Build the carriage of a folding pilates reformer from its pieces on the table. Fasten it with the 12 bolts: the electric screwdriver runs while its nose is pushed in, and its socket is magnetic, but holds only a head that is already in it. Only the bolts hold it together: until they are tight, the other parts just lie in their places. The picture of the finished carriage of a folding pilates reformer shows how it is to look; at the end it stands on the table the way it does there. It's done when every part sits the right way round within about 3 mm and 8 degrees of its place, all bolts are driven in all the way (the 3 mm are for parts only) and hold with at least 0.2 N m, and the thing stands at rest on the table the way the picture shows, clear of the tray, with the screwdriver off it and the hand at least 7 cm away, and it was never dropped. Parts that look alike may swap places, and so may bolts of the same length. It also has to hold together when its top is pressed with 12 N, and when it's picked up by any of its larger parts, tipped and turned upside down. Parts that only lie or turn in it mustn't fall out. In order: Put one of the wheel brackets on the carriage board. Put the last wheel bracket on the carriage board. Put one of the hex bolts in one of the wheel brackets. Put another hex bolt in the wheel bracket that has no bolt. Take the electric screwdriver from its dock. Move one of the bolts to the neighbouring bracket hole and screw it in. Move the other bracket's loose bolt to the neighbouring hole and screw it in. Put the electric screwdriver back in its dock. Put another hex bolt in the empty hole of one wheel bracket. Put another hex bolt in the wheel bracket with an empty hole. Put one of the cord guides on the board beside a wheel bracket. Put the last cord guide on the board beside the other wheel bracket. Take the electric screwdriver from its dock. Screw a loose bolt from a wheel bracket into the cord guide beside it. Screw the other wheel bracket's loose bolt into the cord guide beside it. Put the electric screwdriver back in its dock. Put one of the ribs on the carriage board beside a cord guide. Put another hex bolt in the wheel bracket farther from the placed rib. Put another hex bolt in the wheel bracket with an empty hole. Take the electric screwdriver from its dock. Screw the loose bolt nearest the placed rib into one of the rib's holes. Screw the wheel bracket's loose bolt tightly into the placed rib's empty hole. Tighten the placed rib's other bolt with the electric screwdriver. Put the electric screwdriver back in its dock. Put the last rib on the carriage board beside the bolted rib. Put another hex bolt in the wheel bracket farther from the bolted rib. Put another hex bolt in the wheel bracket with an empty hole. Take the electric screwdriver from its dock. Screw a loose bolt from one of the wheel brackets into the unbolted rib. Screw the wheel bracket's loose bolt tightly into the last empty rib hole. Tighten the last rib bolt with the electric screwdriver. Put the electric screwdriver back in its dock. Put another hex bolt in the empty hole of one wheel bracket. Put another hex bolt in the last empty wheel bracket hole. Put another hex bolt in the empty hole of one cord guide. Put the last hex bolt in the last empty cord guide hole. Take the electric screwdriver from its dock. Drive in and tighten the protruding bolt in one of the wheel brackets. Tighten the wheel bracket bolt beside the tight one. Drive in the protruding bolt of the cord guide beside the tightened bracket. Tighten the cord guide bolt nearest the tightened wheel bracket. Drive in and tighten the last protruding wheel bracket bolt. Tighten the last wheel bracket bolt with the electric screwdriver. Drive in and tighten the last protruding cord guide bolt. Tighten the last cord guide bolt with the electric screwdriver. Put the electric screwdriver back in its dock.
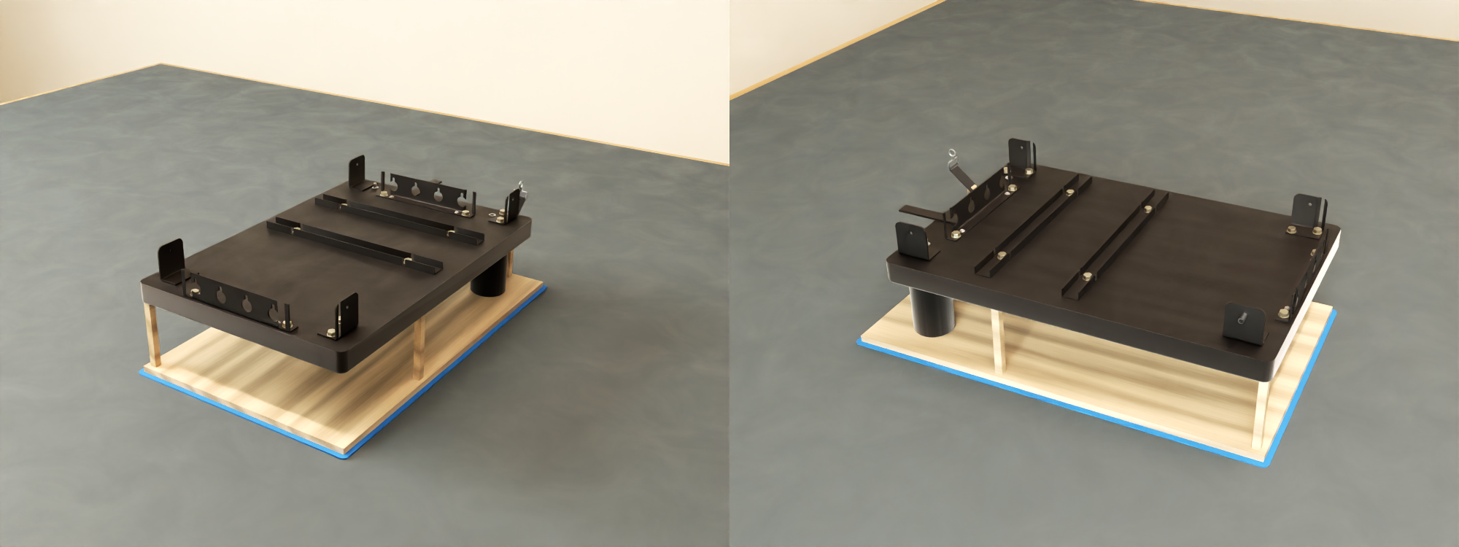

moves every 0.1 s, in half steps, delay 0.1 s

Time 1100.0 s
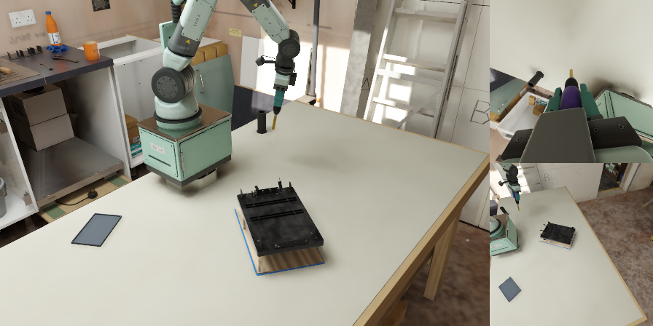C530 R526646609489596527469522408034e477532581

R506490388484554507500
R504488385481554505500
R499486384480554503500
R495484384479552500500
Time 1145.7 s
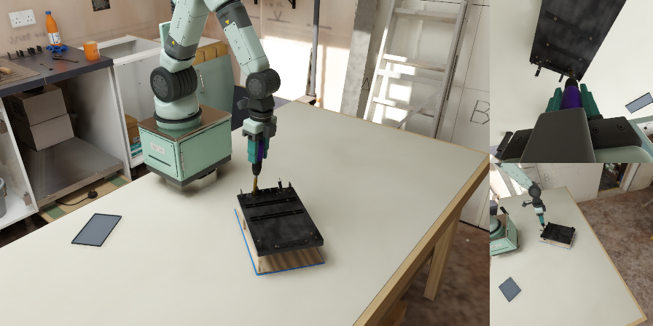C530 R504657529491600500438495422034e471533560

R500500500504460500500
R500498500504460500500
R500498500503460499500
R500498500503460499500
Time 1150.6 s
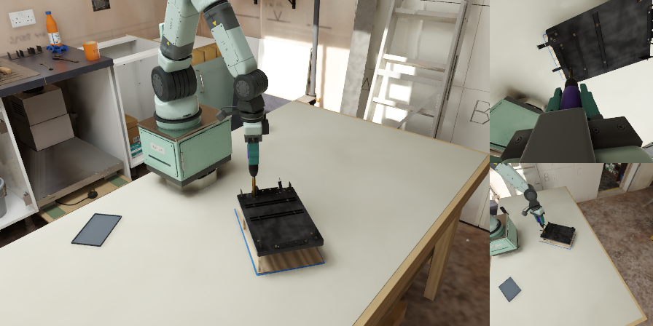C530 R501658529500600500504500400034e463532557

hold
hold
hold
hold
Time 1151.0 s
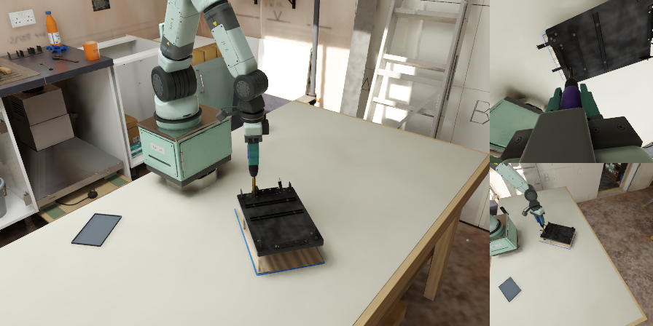C530 R501658529500600500504500400034e464532557

hold
hold
R500506500
hold
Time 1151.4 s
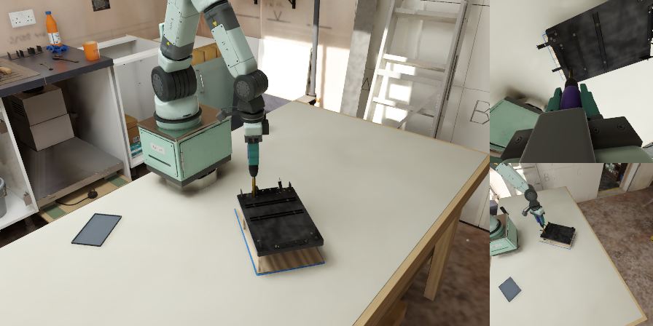C530 R501658529500600500504500400034e464532556

hold
hold
R499506502
hold
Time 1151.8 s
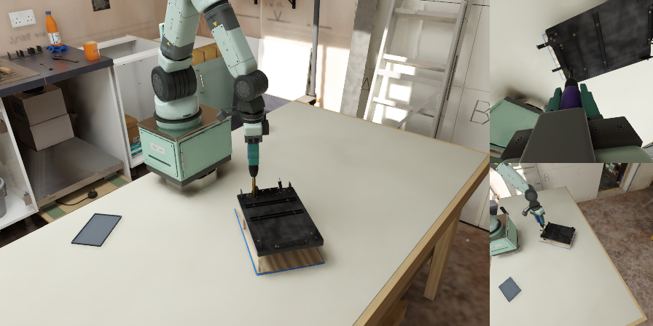C530 R501658529500600500504500400034e464532556

R500506500
R500506500
hold
hold
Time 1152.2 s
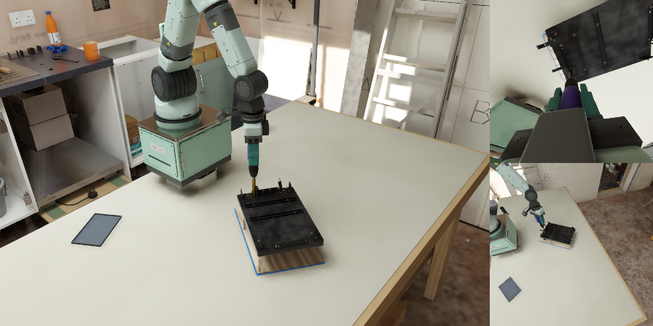C530 R501658529500600500504500400034e464532556

R500506500
hold
hold
hold
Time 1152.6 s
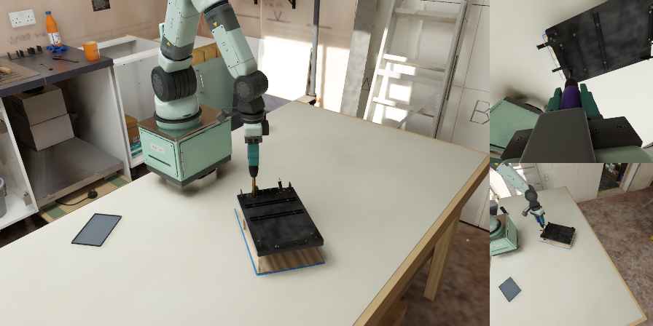C530 R501658529500600500504500400034e464532556

R500506500
hold
hold
R500506500
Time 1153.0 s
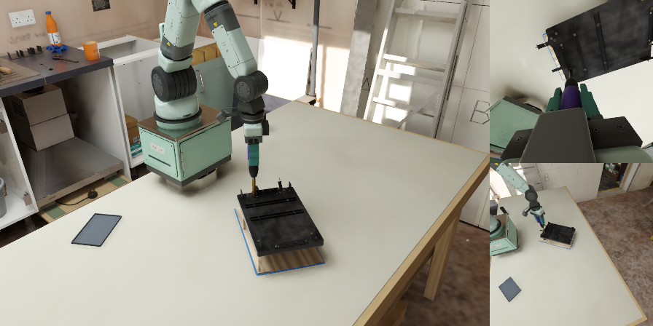C530 R501658529500600500505500400034e464532556

hold
hold
hold
hold
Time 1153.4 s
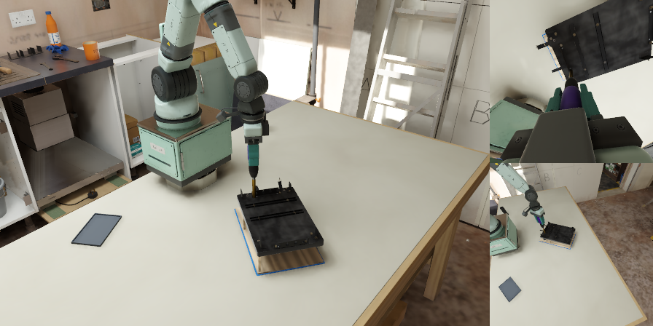C530 R501658529500600500504500400034e464532556

hold
hold
hold
hold
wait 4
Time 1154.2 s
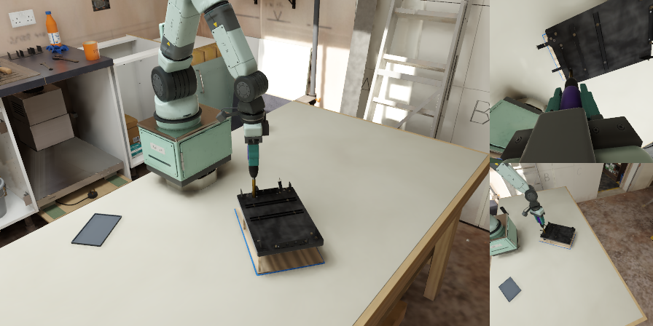C530 R501658529500600500504500400034e464532556

hold
hold
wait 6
R500504500
R500496500
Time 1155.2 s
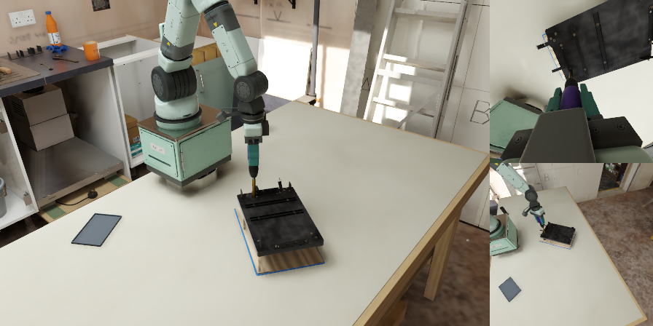C530 R501658529500600500504500400034e464532556

R500488500
R500484500
R501476498
R503466495500502500500
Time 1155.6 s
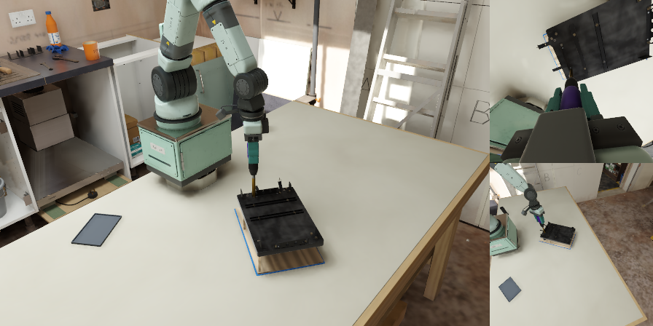C530 R501655529500600500504500400034e462531558

R508462493500508500500
R523464497500516500500
R535472504500522500500
R543482509500528500500
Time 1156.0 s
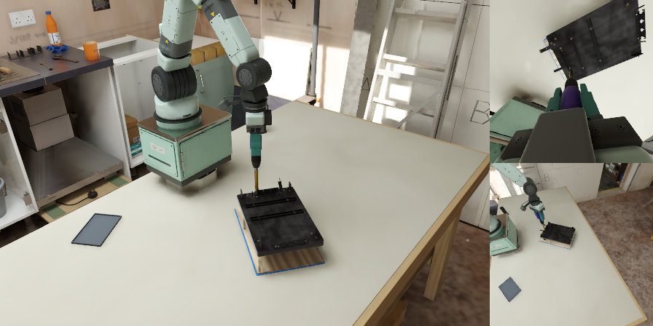C530 R505648529500600500494500400034e461530562

R549488512500532500500
R552488514500532500500
R554488515500528500500
R550492513500518500500
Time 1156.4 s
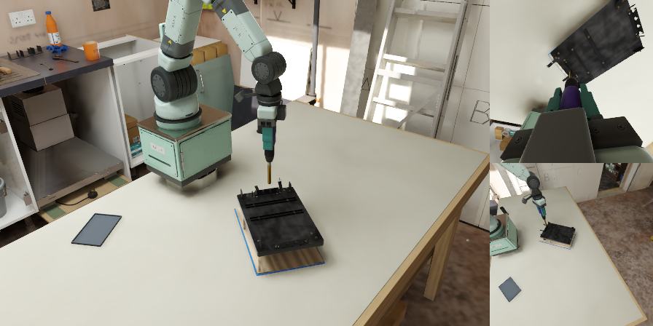C530 R517646532500600500470500404034e466531562

R540502511
R522514506498502499500
R508518502
hold
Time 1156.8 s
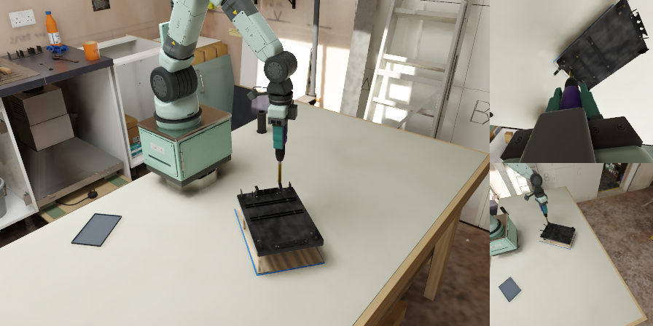C530 R522648533500600499469499405034e470533561

R500502500
hold
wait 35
R500502500
R500512500
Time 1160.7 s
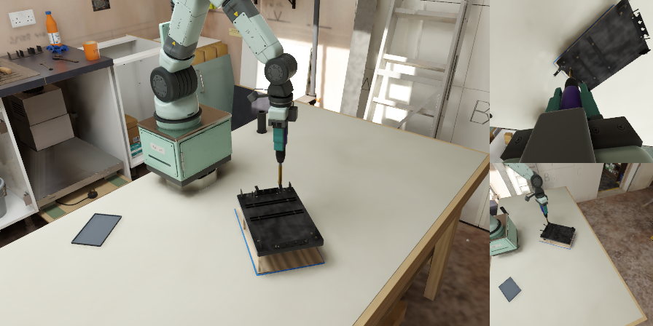C530 R522649533500600499469499405034e470533561

R499522502
R499528502
R501526503
R501522503
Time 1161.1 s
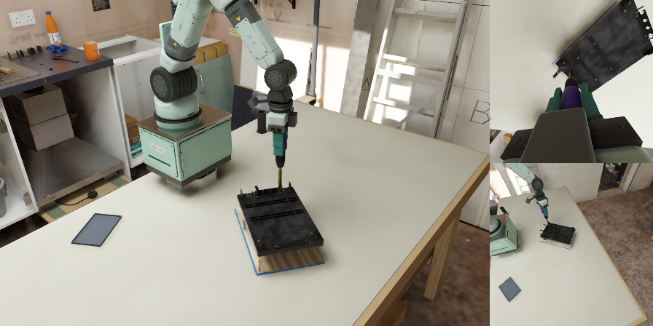C530 R521654533500600499468500405034e473535559

R500514504
hold
hold
hold
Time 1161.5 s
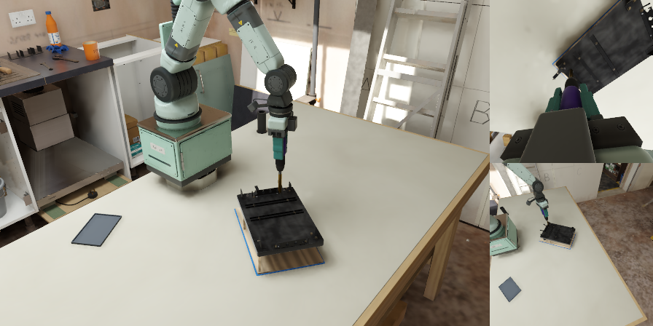C530 R521656534501600499469500405034e475535559

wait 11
R500500500
hold
R500502500
R500502500
R500504500
